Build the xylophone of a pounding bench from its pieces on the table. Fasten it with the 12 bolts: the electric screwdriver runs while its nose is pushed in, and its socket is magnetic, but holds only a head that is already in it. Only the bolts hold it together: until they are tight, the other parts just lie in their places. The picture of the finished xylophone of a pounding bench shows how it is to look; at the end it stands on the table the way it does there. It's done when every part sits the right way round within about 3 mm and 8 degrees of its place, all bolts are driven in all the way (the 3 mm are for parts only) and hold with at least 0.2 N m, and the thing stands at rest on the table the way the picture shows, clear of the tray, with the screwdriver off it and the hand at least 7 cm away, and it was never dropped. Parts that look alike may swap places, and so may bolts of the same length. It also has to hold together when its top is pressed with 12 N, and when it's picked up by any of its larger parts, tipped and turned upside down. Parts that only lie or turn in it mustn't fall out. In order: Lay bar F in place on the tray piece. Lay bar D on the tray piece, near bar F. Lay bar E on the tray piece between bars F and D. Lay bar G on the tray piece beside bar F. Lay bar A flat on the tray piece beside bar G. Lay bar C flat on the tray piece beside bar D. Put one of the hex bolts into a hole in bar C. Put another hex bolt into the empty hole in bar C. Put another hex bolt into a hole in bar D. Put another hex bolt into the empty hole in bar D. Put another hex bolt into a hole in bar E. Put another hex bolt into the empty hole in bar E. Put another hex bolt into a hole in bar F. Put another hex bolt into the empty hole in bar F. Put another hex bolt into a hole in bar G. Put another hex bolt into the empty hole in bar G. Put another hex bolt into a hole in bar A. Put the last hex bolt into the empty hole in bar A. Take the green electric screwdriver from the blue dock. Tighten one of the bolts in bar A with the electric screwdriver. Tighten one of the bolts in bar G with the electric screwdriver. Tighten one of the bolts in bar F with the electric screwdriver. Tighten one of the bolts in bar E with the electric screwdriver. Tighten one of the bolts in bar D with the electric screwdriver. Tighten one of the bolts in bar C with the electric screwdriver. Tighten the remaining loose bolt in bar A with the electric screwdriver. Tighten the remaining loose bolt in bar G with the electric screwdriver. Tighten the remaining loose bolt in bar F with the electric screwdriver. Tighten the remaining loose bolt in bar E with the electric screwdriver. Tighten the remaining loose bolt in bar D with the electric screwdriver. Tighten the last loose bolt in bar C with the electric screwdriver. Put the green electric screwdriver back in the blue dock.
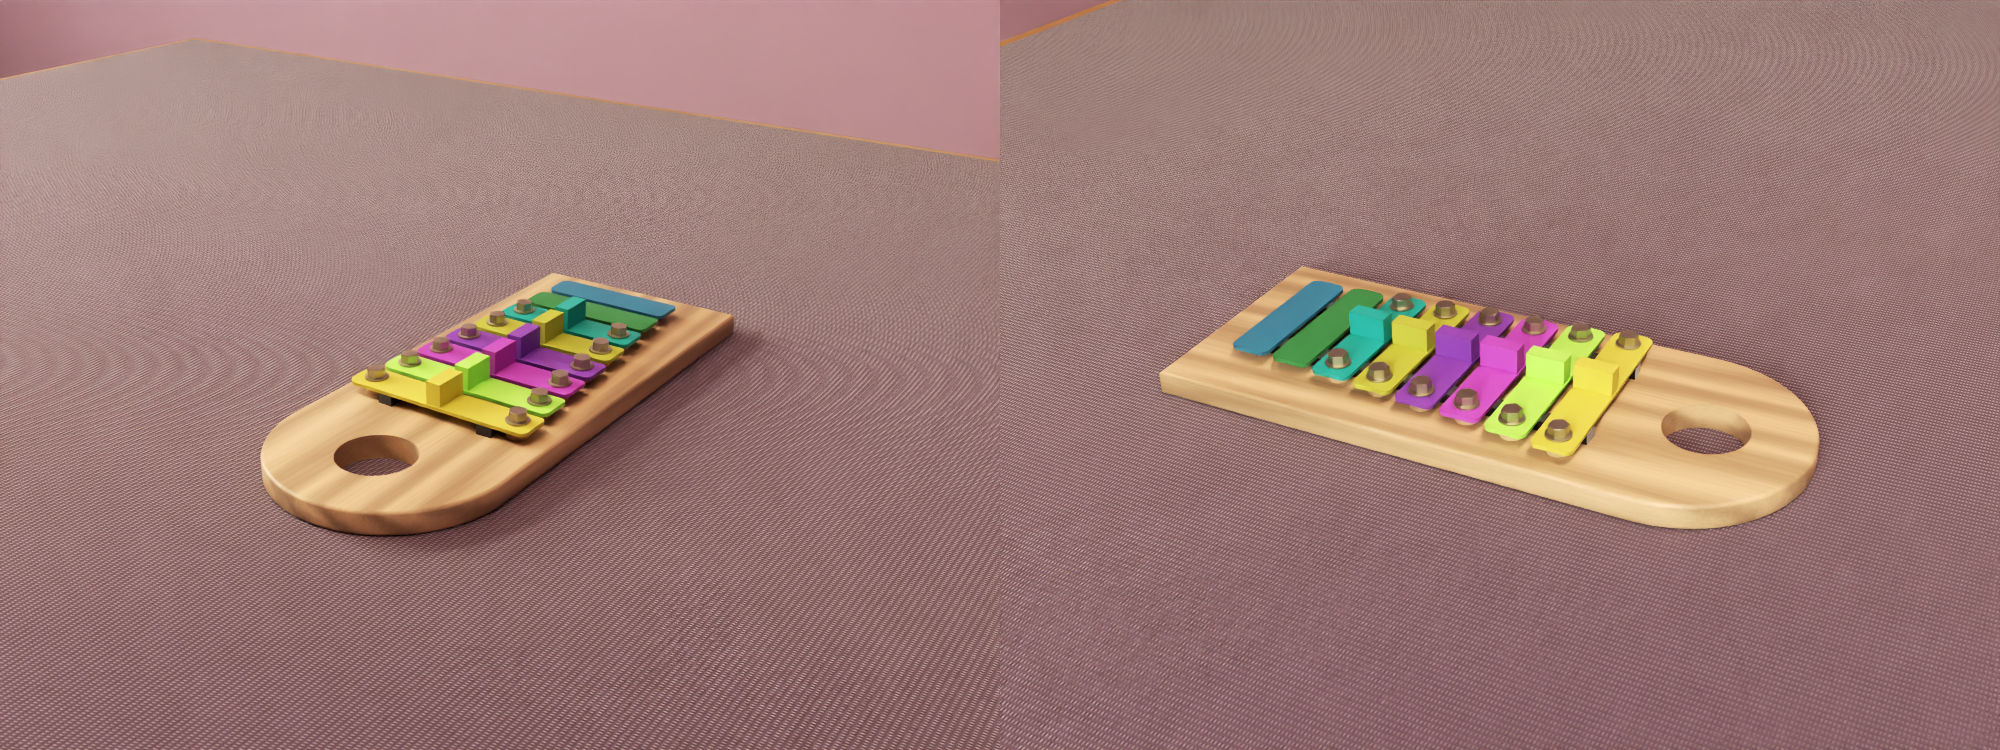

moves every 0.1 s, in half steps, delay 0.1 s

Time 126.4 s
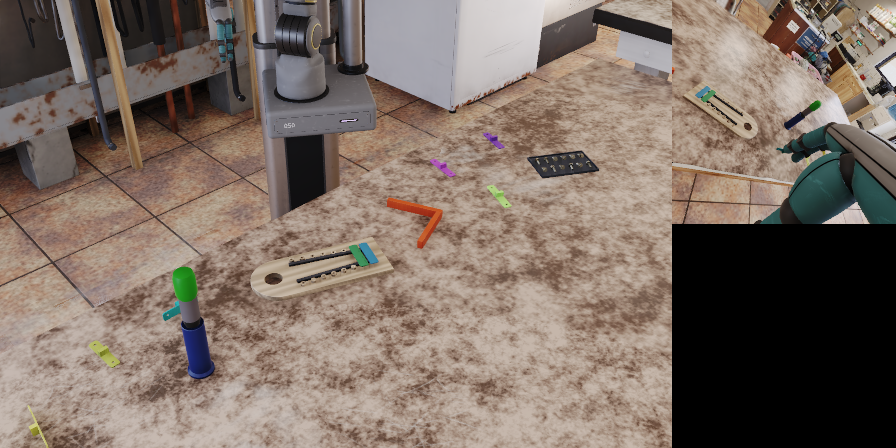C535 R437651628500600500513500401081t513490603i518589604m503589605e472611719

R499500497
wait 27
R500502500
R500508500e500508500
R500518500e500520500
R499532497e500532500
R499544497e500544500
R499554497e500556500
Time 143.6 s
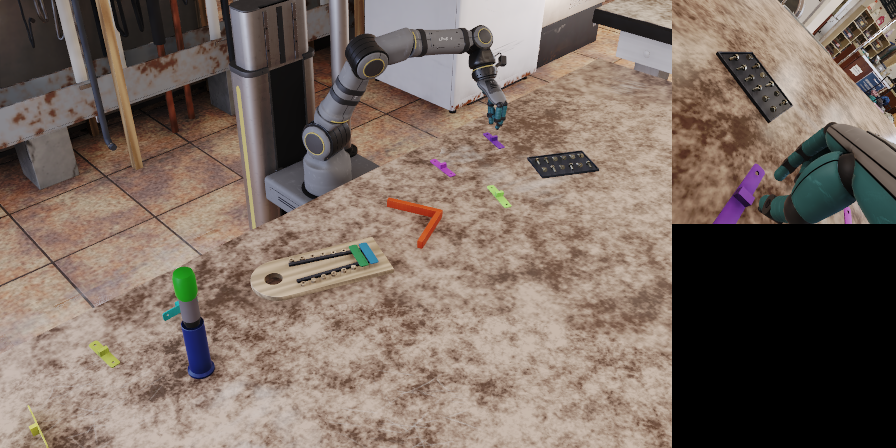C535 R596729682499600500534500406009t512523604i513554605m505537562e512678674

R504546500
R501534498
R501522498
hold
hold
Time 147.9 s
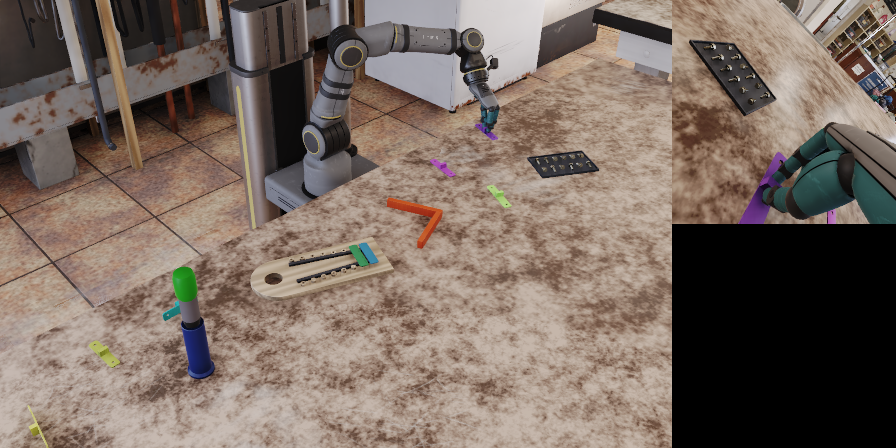C535 R587726671500600501535501406000t512531605i514547605m505537558e501673678

R416492399
R414496395
R410496393
R410496393
R411498396
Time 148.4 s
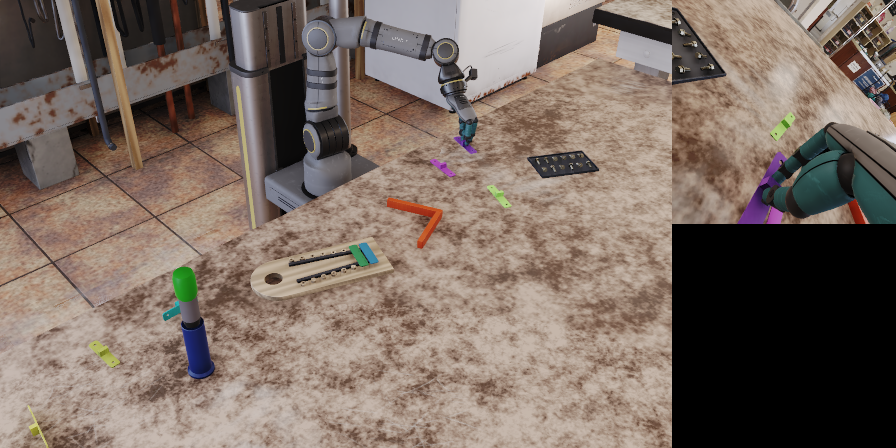C535 R570724650499600501535501406000t513531605i514547605m505537558e485672696

R411498396
R413498397
R414498395501502503500
R415498396
R414500395
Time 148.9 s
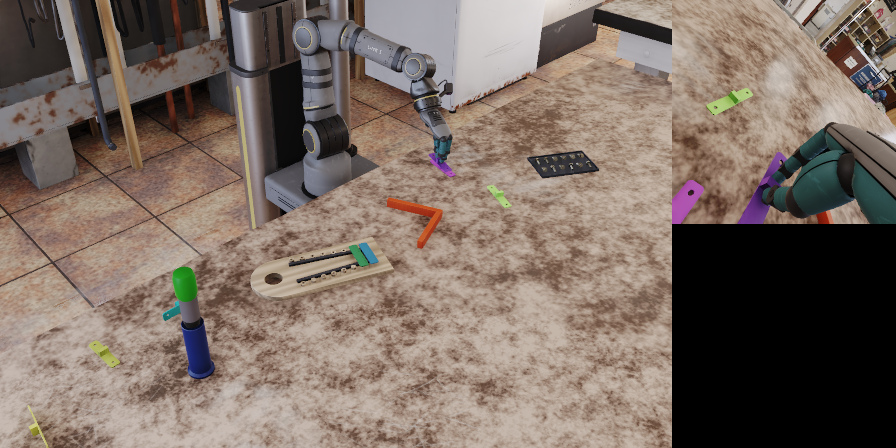C535 R551724627499600502534502406000t513531605i514547605m505537558e479673700

R412500394
R412502394
R412502394
R412502394
R412500394
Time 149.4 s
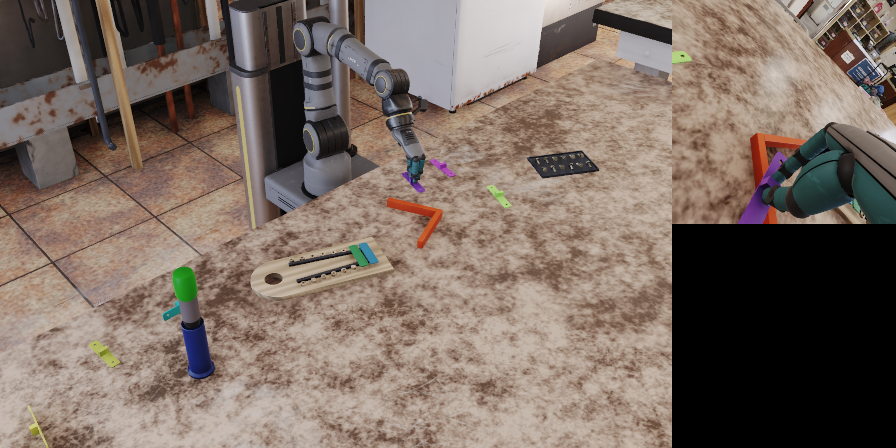C535 R535724608499600502534502406000t513531605i514547605m505537558e480672696

R414498395
R415496393
R415496393
R415498393500502500500
R414502395
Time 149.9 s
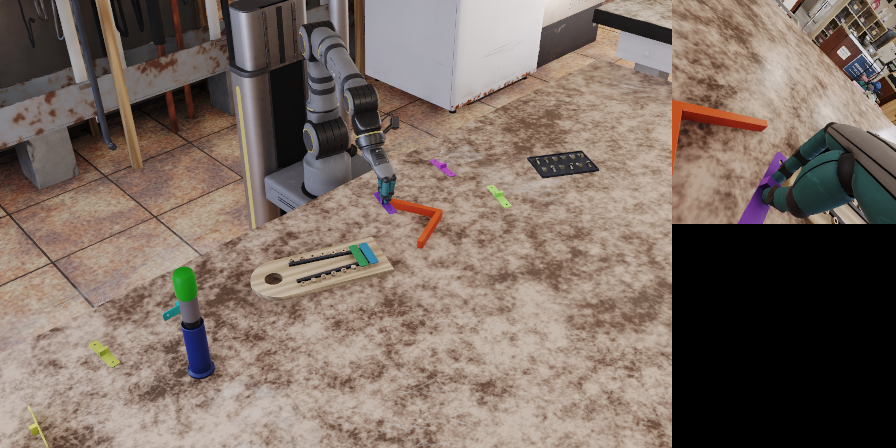C535 R516724585499600502534502406000t513531605i514547605m505537558e484671683

R414502395
R414500395
R415502396
R416508399499500502500
R421516406
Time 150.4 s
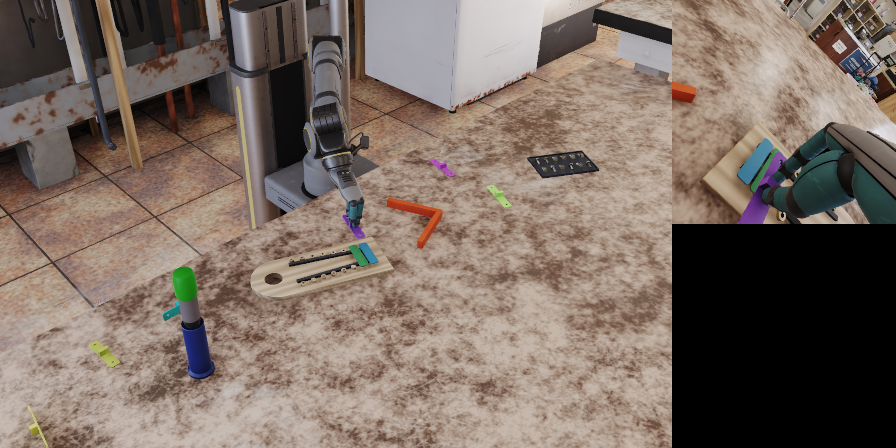C535 R500724565499600503533503406000t513531605i514547605m505537558e488673668

R429520416
R442520433
R459518452
R475514471
hold
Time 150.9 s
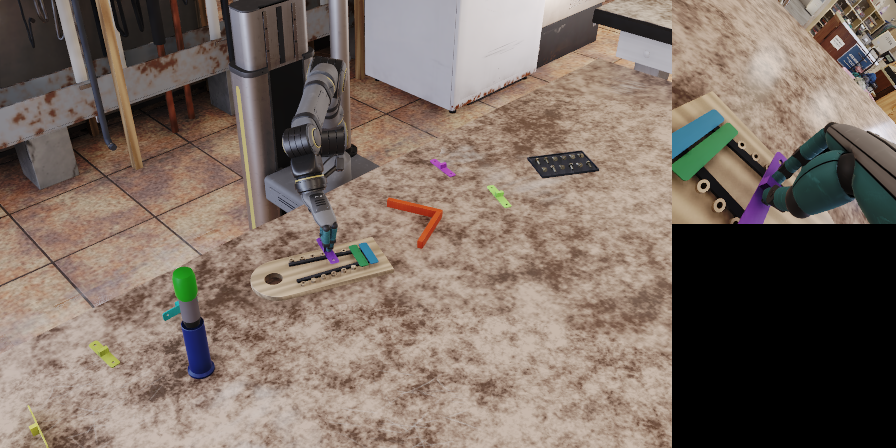C535 R488727551498600502533503406000t513531605i514547605m505537558e488680651

hold
hold
hold
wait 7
Ri500496499
hold
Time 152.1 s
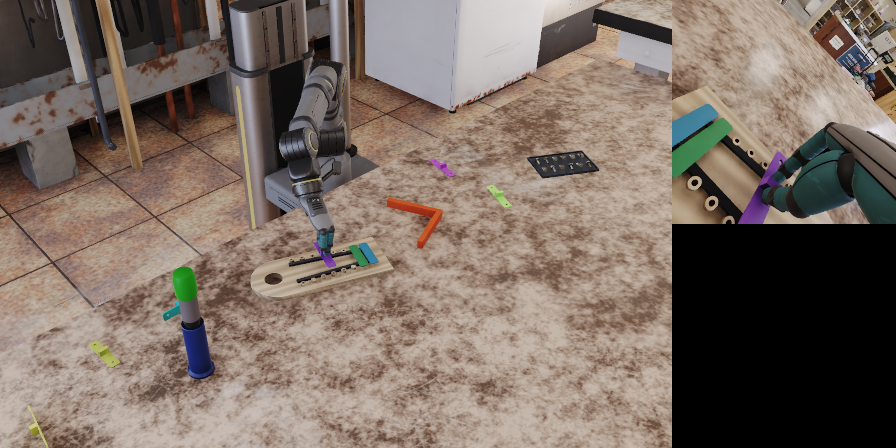C535 R487728550498600502533502406000t513531605i514547605m505537558e488681650

hold
hold
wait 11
R503506499498500499500
R507514500499502497500
R509524501498502496500
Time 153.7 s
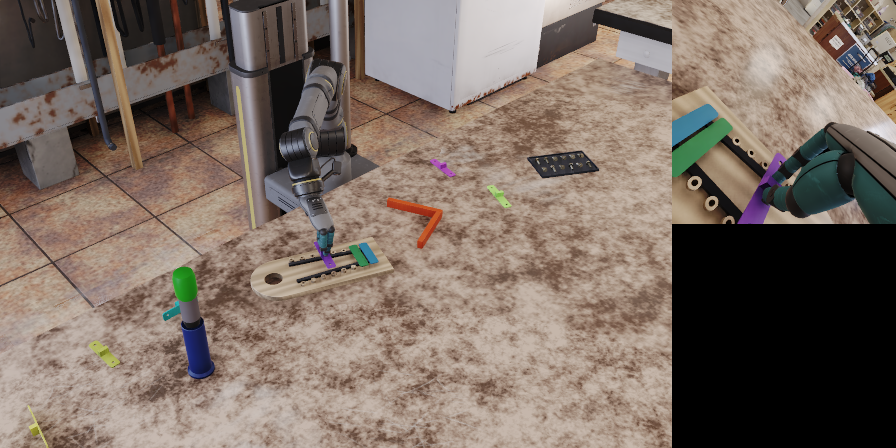C535 R487728550499600502533502406000t513531605i513548606m505537558e488681650

R509528501498502496500
R506526501
R504518500
R501510498
R500506500
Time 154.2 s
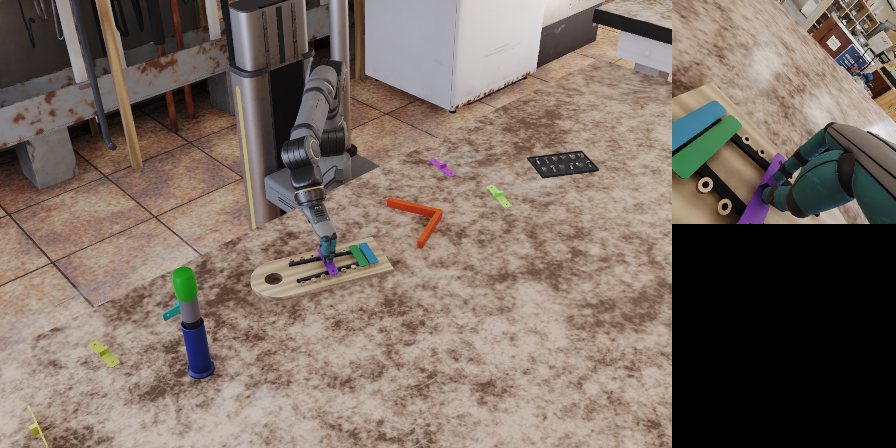C535 R488733550501600500532500405000t513531605i513548606m505537558e488680651

R500504500
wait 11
Rt500504499
Rt500502499i500498499
Rt500499500i500501500
hold
Rt500498500i500502500
Rt500498500i499503500
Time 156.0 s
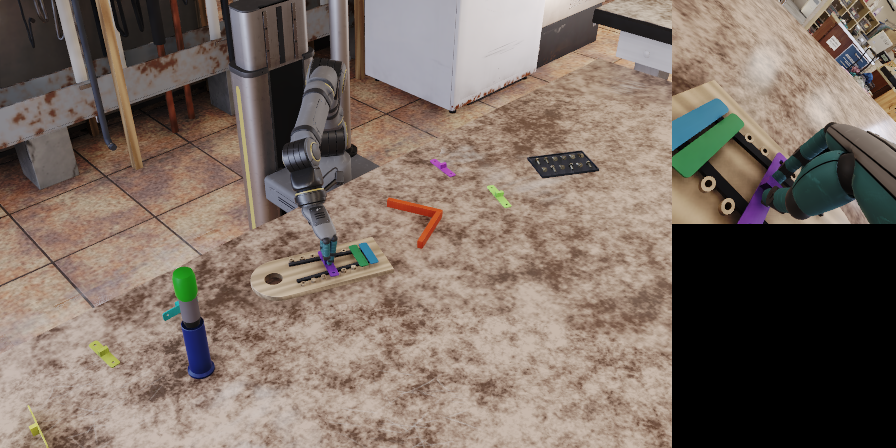C535 R488734550501600501532500405001t512529605i513549606m505537558e488680651

Rt500496500i499504500
Rt500495500i499505500m500500502
hold
Ri500502500m500499503
Rm500500502
Rm500500502
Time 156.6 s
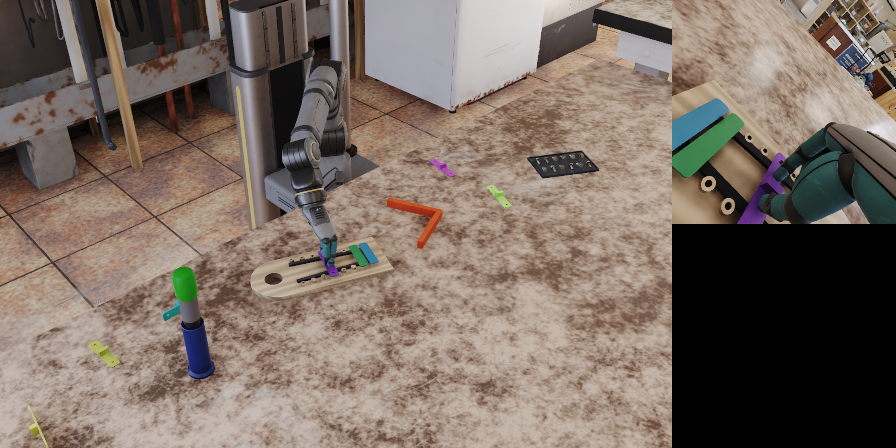C535 R488734550501600501532500405009t512524605i513554606m505537562e488680651

Rt501500500
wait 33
R500498500
R500494500
R502486501
R507474504
R517464510t500499500i500501500
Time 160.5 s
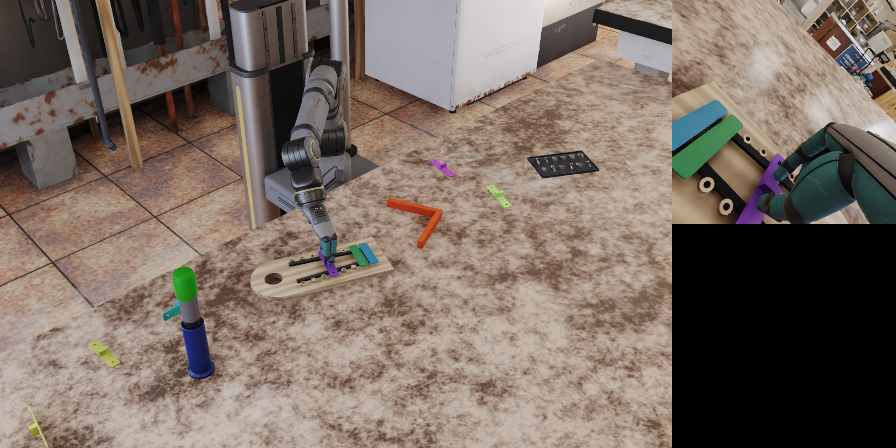C535 R489732550501600500532500405009t513524605i513554606m505537562e488680651

R535458523
R556456536
R577464551
R594472561500502500500
R605484570
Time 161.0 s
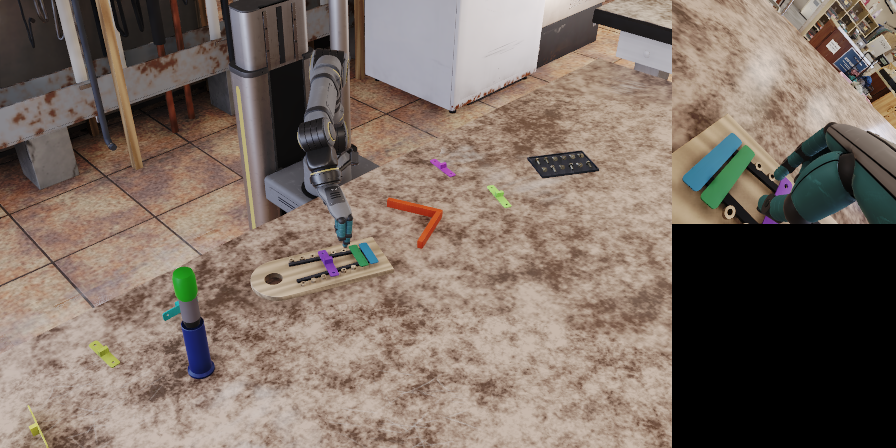C535 R498725556501600500532500405010t513523605i513555606m505537562e490677657

R612492574
R614496575
R615498573
R615498573500502500500
R613500572
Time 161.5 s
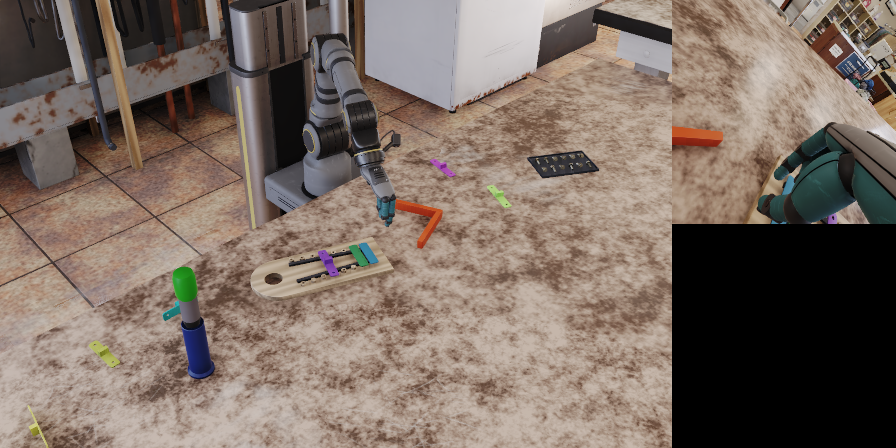C535 R523724573500600500531500405010t513523605i513555606m505537562e490672672

R614500575
R614500575
R614500575
R614500575
R614500575500502500500
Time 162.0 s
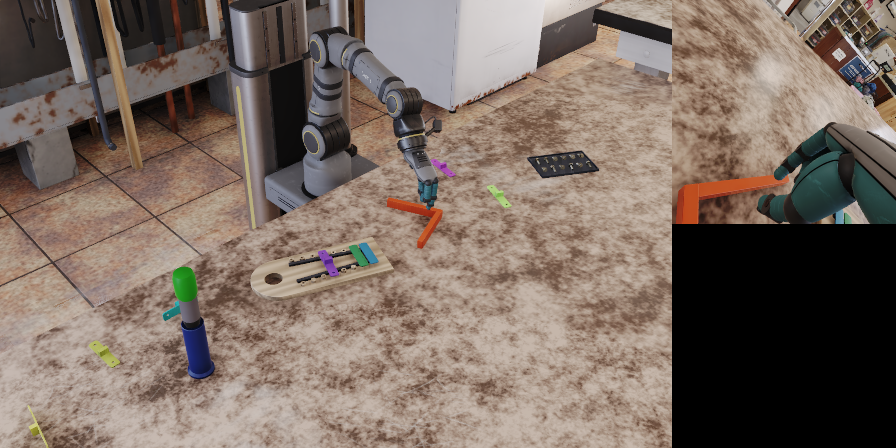C535 R546724588500600500530500405010t513523605i513555606m505537562e491672676

R614498575
R614498575
R612500574
R612504574
R608506572500502500500
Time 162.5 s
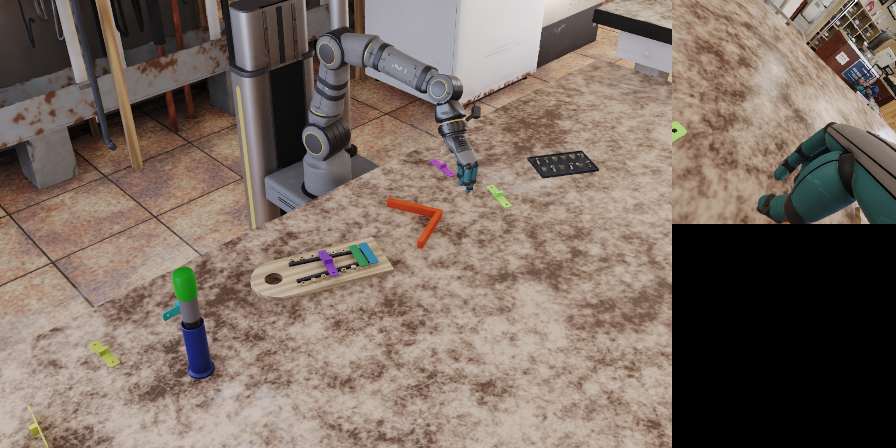C535 R567724602500600500529500404010t513523605i513555606m505537562e495672676

R600508567
R586508559
R567508544
R547508530501500498500
R526506515
